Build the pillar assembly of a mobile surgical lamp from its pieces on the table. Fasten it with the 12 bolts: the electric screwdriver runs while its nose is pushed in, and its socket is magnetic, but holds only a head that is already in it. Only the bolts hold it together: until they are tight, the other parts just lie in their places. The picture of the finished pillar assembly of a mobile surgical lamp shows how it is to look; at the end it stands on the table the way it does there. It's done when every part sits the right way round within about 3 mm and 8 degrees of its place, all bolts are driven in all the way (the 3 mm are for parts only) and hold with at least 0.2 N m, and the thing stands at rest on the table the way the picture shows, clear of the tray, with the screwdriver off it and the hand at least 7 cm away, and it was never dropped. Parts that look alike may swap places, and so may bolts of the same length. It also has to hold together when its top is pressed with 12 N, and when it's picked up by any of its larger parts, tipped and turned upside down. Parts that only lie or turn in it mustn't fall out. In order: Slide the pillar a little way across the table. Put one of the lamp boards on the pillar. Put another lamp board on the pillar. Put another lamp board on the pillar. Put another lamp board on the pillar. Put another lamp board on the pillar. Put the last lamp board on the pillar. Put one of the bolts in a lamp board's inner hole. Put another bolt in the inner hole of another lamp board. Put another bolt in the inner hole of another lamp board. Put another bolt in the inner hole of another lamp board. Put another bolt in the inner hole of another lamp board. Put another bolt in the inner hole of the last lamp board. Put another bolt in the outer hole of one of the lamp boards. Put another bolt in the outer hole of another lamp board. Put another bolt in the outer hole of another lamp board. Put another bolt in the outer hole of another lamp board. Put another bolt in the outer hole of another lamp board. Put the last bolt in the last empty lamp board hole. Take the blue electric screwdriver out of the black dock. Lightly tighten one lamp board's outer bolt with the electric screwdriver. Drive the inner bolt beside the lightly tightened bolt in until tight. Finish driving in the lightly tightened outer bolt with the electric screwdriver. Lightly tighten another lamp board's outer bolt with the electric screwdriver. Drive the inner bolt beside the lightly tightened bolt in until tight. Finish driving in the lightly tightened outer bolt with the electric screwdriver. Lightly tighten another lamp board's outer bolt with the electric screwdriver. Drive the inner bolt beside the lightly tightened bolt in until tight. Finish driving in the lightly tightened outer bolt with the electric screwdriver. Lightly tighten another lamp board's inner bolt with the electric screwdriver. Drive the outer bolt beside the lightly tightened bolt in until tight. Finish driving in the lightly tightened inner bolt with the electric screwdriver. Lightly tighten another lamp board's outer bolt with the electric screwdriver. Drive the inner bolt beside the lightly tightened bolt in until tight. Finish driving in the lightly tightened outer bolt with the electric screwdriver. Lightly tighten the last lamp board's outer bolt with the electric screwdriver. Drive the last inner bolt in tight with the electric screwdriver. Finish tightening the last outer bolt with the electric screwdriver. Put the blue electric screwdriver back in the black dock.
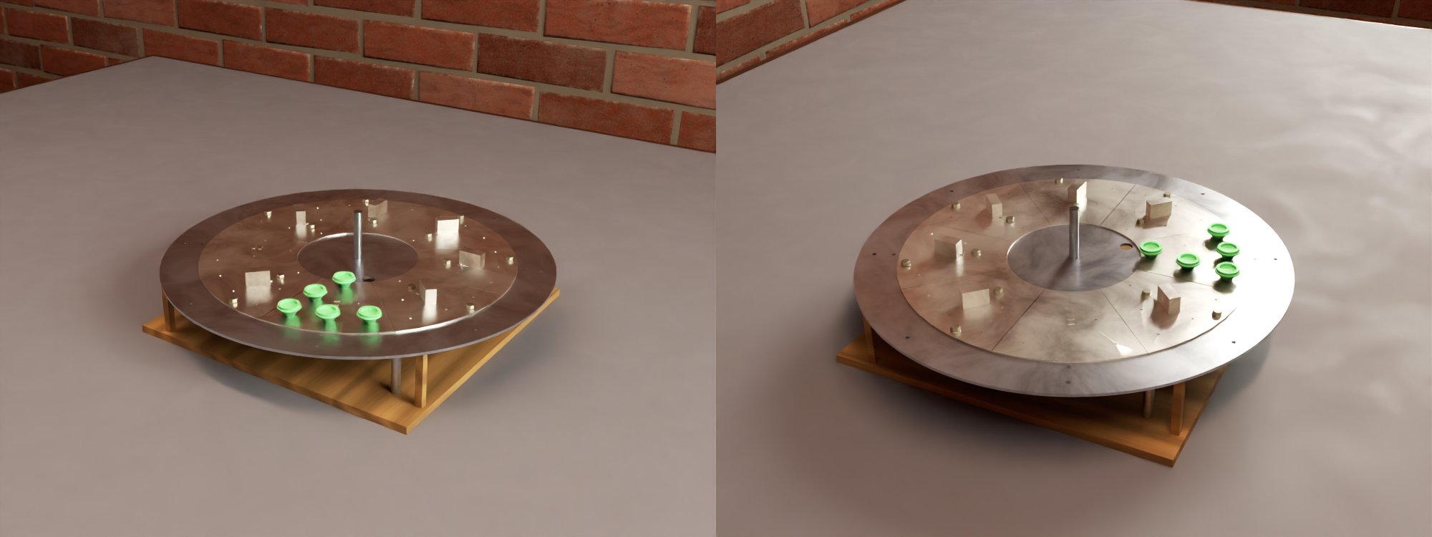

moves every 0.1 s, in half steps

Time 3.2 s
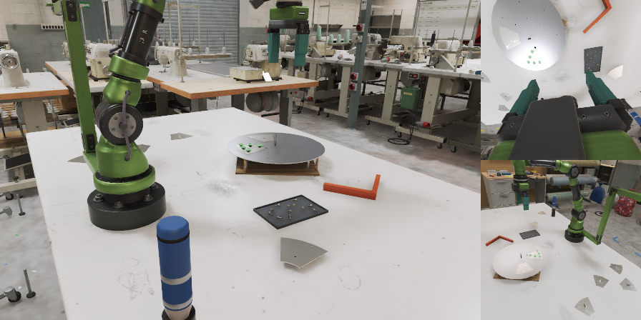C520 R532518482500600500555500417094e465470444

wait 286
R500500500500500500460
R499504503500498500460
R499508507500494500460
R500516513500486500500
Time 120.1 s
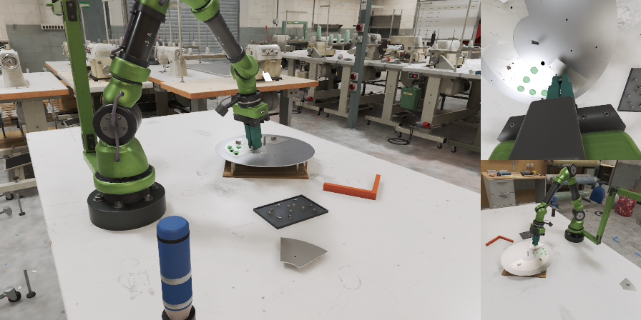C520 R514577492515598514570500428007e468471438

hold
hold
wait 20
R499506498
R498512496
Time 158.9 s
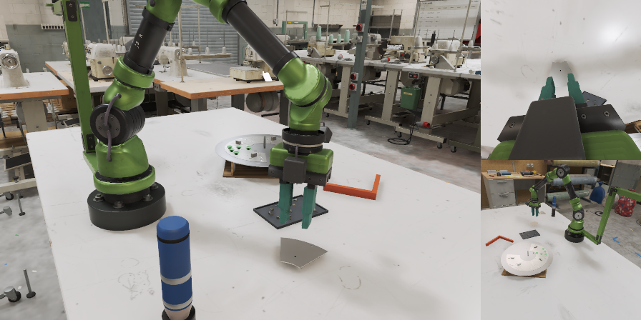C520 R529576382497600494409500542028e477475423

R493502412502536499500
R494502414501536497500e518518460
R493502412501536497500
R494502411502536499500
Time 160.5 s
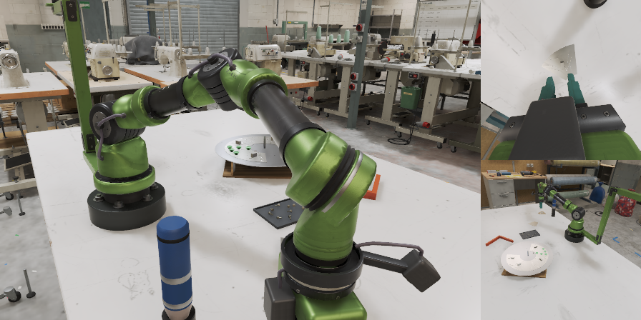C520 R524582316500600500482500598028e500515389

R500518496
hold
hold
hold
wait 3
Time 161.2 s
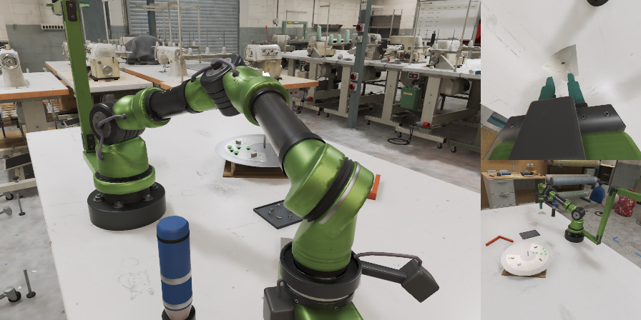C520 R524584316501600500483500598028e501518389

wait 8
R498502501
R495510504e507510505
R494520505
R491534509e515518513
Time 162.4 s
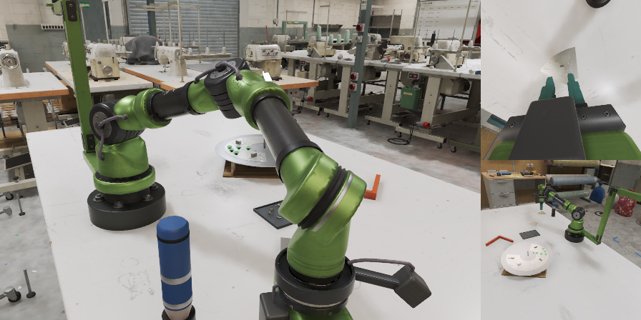C520 R523586316501600500483500598028e502519391

R489540510
R492538506
R495532503
R501522502
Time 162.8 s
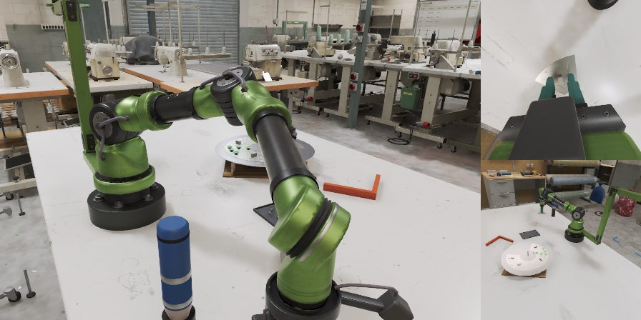C520 R521594318501600500483501598028e505522392

R500512500
R500506500
hold
hold
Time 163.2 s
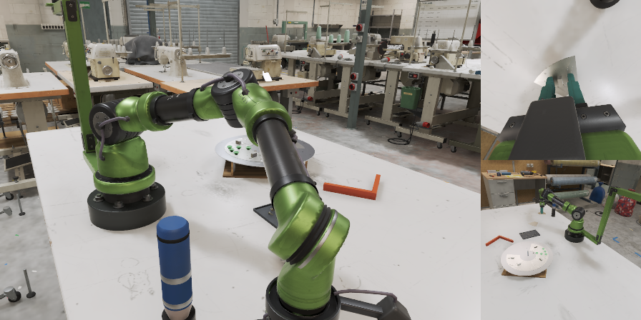C520 R521596318501600500483500598028e505523392

R500500500500498500472
hold
hold
hold
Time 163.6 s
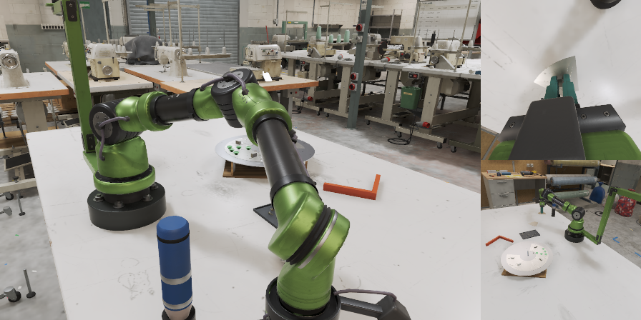C520 R521596318501600500482500598012e505523392

hold
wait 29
R502494499
R502486499
R500474500
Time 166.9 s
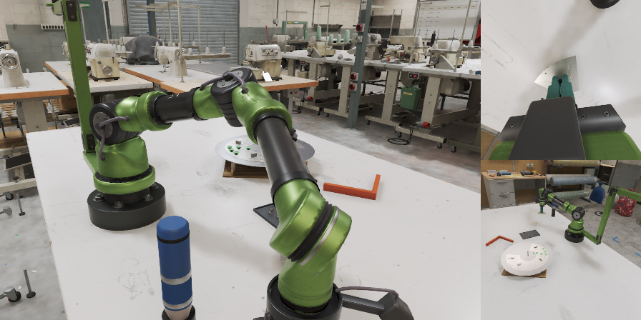C520 R522595318501600500482501598007e505522392

R501466502
R505460515503498501500
R508458530507496501500
R512464552513494498500
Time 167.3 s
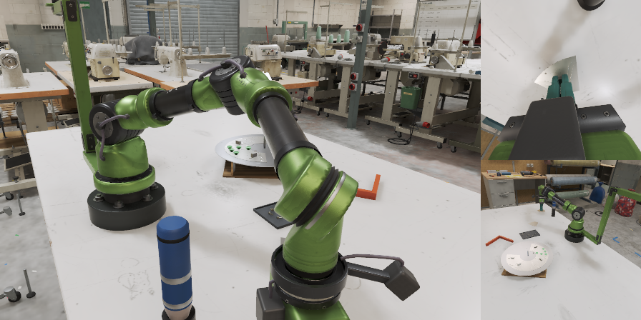C520 R523586321500600502480498598007e504517394

R515472571516490497500
R515478590521486497500
R514480602524484499500e504466549
R514482607522482500500
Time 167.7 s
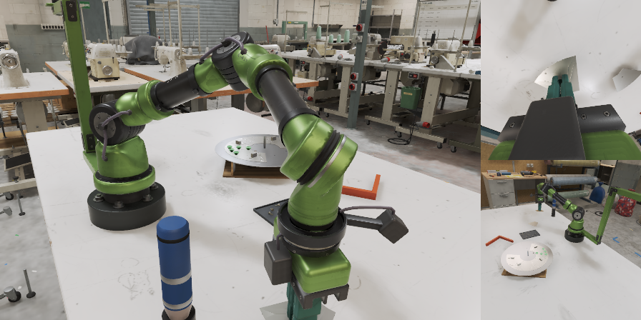C520 R526581339502599516471485595007e505509404

R513482607521480501500
R514482607521478501500
R514482607519476502500
R511484604517474503500
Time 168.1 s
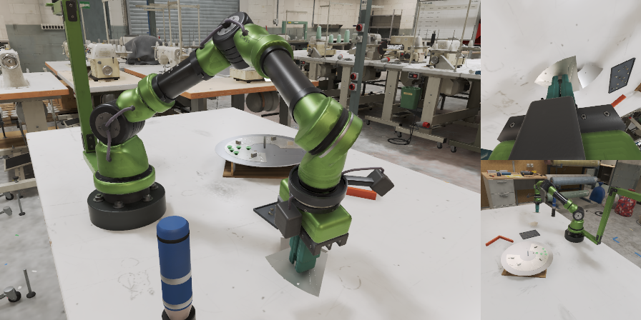C520 R529577363498596530457473586007e504501415

R510486602515474504500
R508488603512472505500
R505486605509470505500
R502486604509470505500
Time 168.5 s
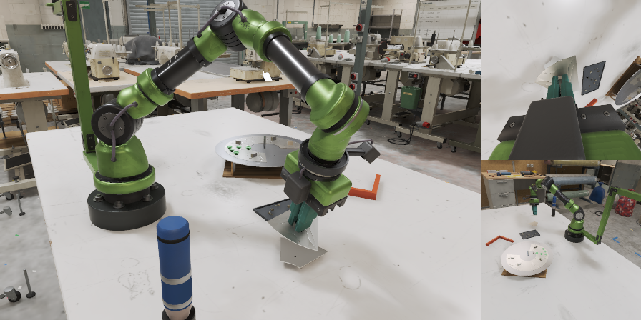C520 R530574382489593536443465574007e501494427

R501484602506470504500
R500484600504470503500e477478562
R500486600501470502500
R502488599498472501500
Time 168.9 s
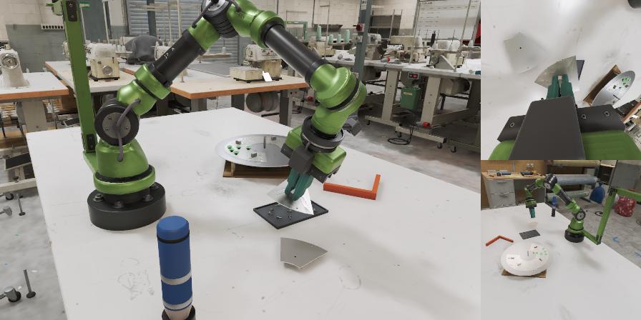C520 R531571407478591535427461556007e495489441

R503488597498472501500
R504492594497472499500
R504494594496474495500
R502496595493474495500
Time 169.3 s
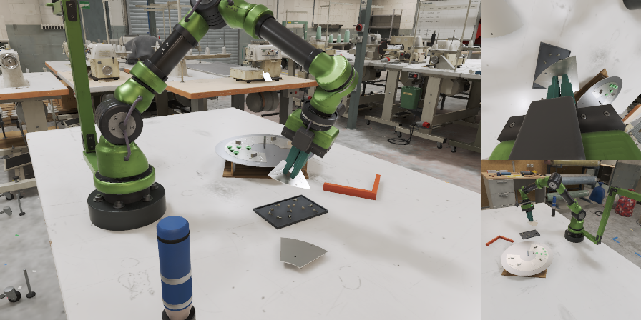C520 R531569428473592527416464541007e488485452

R502496595493474495500
R502496595492476493500
R501496598490478489500
R502498599491478487500
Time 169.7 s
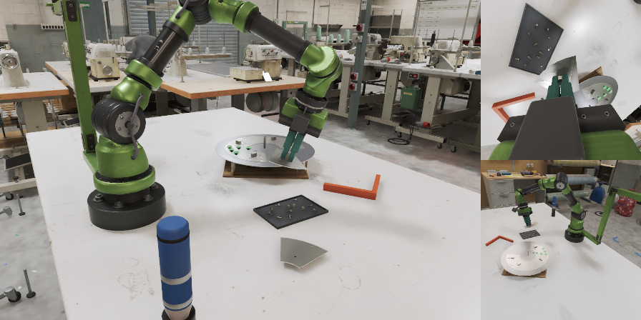C520 R532568449475596515408471526007e478483462

R502500599490478485500
R502502599491480482500
R502504599493482481500e455506544
R501504598493482481500
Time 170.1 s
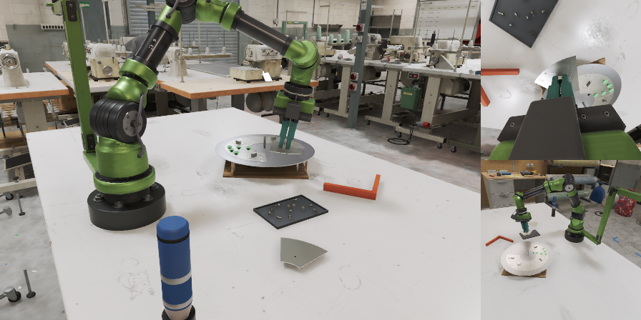C520 R532568471485599505402485513007e469483472

R497504595495482480500
R495512580497486481500
R495524563497490486500
R495532540498494492500
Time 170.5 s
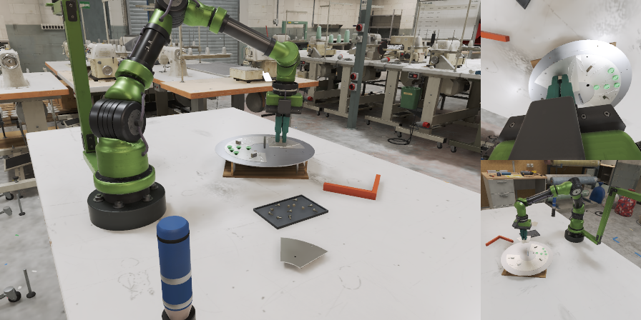C520 R531571489498600501400498503007e461486479

R497532521500496496500
R499528507501498497500
R500520500
hold
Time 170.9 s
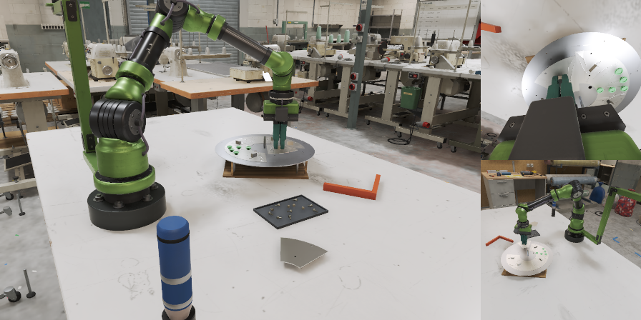C520 R531577492500600501400500501007e461488482

R500502500
R500500500
hold
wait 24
R500504500
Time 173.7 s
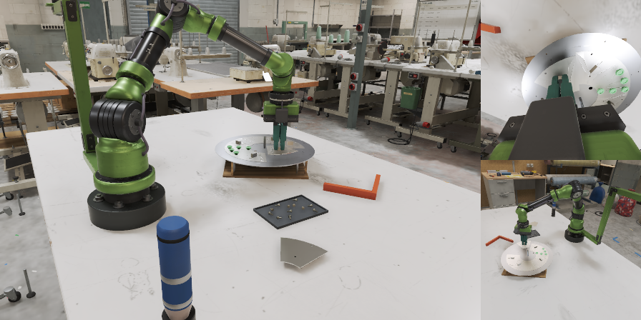C520 R531578491500600501400500501007e461488482

R499510498
R499518498
R499524498
R499522498
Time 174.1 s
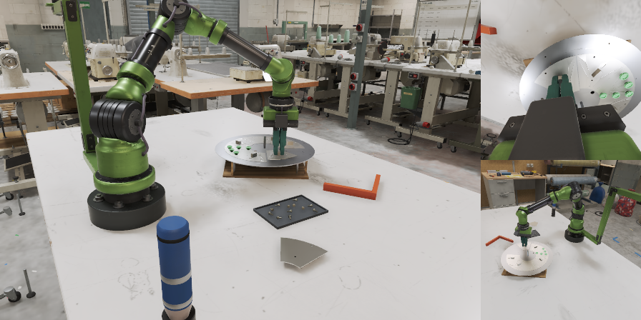C520 R531582491500600501400500501007e462489483

R500516500
R498508501
R497502504
hold
